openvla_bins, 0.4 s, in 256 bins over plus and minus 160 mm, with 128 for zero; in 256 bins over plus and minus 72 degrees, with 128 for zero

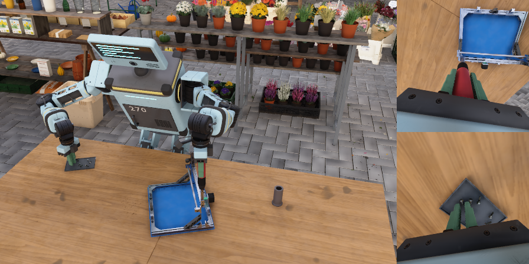R -644 153 1984, 2 84 54, 44 -49 75, 11. L 10 151 1486, 1 87 49, 2 -49 87, 31. Base. Camera 1190, -2 -85 -53

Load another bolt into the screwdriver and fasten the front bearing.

128 133 132 128 128 128 25 128 128 128 128 128 128 0 128 128 128
